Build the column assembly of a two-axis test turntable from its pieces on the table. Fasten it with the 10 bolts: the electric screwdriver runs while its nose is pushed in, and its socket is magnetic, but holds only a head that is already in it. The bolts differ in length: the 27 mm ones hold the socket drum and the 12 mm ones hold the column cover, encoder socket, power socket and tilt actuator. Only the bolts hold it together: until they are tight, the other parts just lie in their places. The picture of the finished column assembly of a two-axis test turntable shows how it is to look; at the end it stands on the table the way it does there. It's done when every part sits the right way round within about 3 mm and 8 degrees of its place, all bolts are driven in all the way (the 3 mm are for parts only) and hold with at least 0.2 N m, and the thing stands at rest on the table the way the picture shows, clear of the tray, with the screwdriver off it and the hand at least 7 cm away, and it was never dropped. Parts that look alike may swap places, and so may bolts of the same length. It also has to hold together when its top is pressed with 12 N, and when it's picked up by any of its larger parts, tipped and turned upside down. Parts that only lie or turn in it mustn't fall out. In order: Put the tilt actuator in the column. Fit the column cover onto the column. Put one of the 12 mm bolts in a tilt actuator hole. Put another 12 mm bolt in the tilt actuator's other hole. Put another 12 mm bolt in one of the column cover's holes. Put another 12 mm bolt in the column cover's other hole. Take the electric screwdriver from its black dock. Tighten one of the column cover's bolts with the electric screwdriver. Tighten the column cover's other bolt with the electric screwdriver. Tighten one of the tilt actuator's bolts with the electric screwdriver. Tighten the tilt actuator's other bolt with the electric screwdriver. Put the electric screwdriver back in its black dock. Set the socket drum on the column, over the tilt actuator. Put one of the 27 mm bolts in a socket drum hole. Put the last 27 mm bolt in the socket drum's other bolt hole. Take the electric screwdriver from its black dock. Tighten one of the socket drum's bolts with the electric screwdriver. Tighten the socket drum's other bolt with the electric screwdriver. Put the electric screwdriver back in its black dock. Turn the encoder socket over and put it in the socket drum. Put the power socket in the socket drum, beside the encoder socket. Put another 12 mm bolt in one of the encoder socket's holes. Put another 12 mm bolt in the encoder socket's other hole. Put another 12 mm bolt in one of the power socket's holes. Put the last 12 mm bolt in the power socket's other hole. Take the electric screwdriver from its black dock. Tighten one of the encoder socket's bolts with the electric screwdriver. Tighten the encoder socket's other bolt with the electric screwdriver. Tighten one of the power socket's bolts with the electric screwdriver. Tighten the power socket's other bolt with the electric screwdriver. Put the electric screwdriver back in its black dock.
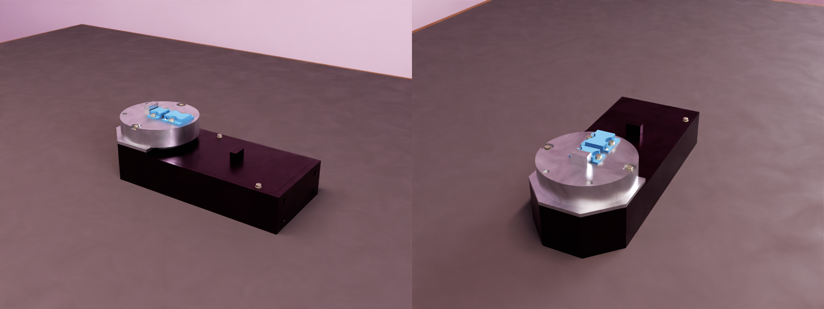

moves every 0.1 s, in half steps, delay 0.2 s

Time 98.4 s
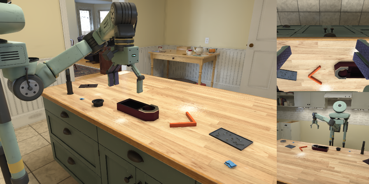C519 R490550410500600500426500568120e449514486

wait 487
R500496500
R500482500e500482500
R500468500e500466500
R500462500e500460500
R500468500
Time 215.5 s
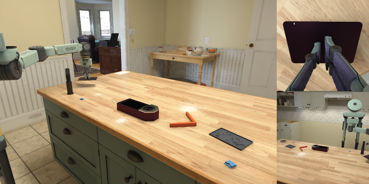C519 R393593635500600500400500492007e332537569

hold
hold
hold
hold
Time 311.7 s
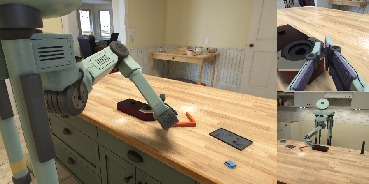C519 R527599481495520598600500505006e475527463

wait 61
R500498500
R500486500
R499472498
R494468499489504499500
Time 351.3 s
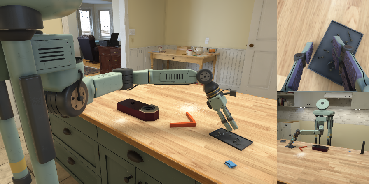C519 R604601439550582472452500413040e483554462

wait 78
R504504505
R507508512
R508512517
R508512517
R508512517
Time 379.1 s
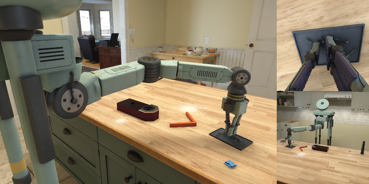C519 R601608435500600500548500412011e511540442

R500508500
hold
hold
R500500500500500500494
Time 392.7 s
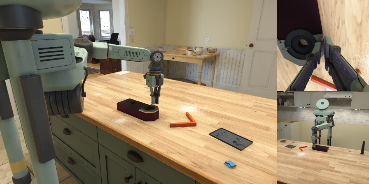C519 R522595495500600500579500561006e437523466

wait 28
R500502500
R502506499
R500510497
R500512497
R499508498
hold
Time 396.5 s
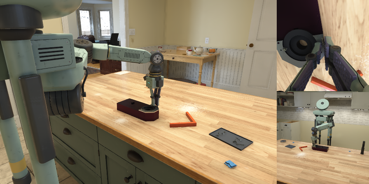C519 R522597494500600500579500561013e437524467

R500500500501498502500
R498498504507494505500
R495496507509488508500
R493496508510486510500
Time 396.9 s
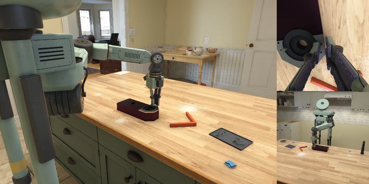C519 R522597494499600501578500562012e437523467

R495498507511484511500
R495498507511484511500
R497498505514484514500
R498498501520490520500
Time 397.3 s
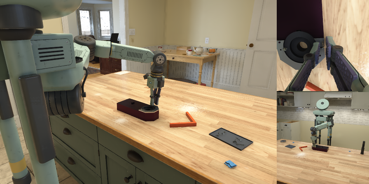C519 R521596496490599509570500571012e442519466

R502498496525498526500e550488496
R503500495525500529500e552508502
R505500496525500529500
R506500498526500530500
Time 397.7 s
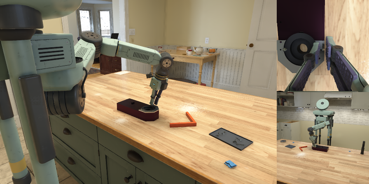C519 R521596496476595522567500574012e448516465

R505500496526500530500
R505500496526500530500
R505502496525500529500
R505502496527500527500
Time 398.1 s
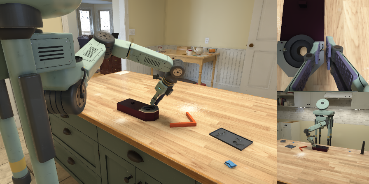C519 R522596495454579541567500574012e465517463

R503502495527500527500
R505502496525500529500
R505504496525500529500
R503506498526500530500
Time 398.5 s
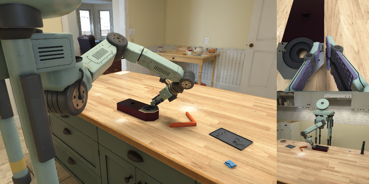C519 R523596494440560554567500575012e479519460

R503504498526500530500
R503504498526502530500
R503504498524502527500e558522470
R500506497519500521500e554510468
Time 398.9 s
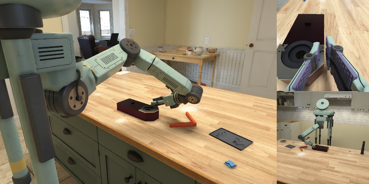C519 R523597494431538562567500575012e488524457

R502500499514500514500
R502500499506500508500e520502487
hold
hold
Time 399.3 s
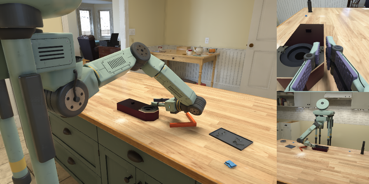C519 R524598494427519566567500574012e499528451

hold
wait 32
R500502500
R499504498
hold
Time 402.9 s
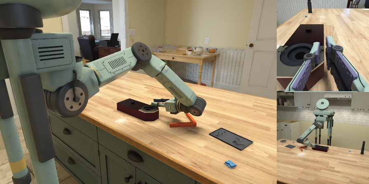C519 R524598493427519566567501574012e500528450

R500502500
R500500500500500500488
hold
hold
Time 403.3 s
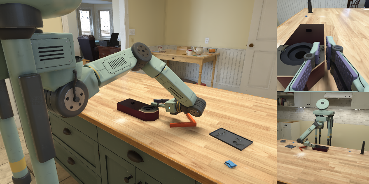C519 R524599493427519566567501574012e500528450

hold
hold
hold
hold
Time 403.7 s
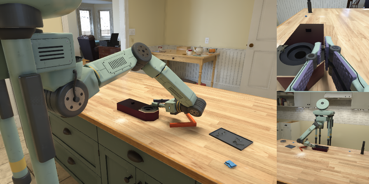C519 R524599493427519566567500574006e500528450

hold
hold
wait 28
R499494498
R499480498
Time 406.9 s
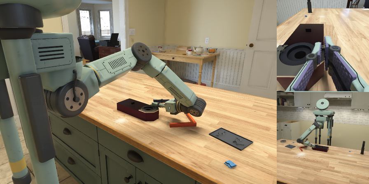C519 R524599494427519566567500574005e500528450

R498470497496500495500
R496468495490502487500
R495474497478504479500
R496480498468506469500
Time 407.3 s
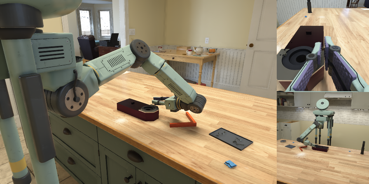C519 R524595493428522566568500574005e498525450

R493486498461508460500e402444531
R492488499457508455500e383456536
R490490500455508456500e371482540
R490490500453510456500e369496537
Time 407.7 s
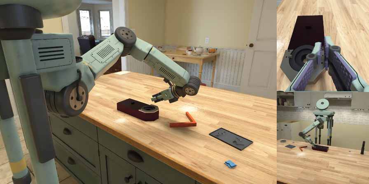C519 R522591492440553560571500570005e484513455

R491494502451510457500e369524537
R491494505452510459500
R489498506453508460500e391540523
R491502505453508463500
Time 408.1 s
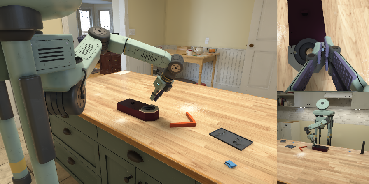C519 R521589492466585540576500565005e458512462

R492508503456508466500
R494514505462508471500
R495518504473504478500
R496520501484502487500
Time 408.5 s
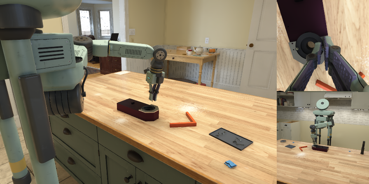C519 R519589493492599511580500560005e438520466

R500518500492502493500
R499514498
R499510498
hold
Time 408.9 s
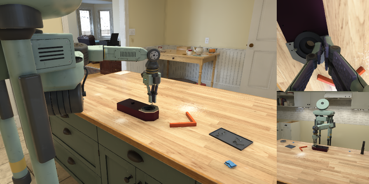C519 R518593493500600500581500558005e432527467

R500500500
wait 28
R500502500
R500506500
R500508500
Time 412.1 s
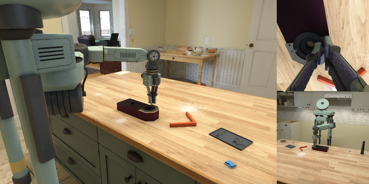C519 R518593493500600500581500558005e432528467

R500508500
R500506500
R500506500
R500506500
